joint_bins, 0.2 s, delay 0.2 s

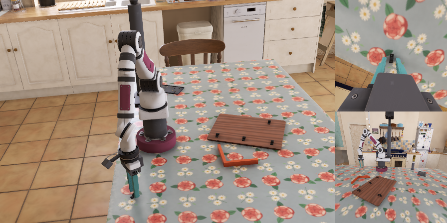R joints 103 37 118 -7 28 -137, -81 -341 24, 0 -1 -100, 45 -89 1, 28. Camera 45 -1306 819, 1 89 -46, 100 -4 -7

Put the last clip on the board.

128 131 127 129 126 129 89
